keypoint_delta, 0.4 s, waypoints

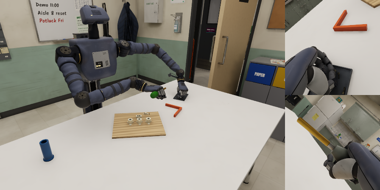R 128 463 951, 52 80 -30, 81 -57 -14, 0, tips 36 62 103, 20 34 72, 5 33 72, -9 28 68, -21 27 68. L 304 615 1317, -16 98 -10, -25 6 97, 0, tips 17 -40 105, 19 -53 107, 6 -44 67, -10 -41 60, -22 -41 54. Camera 624, 0 41 91, 100 0 0

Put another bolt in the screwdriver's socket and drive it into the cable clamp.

R499498500500501501500501501t498503499i502509483m500512483r498516487l499511478 L480471453459489502467494505t500498499i500502499m500500501r500500500l500500500
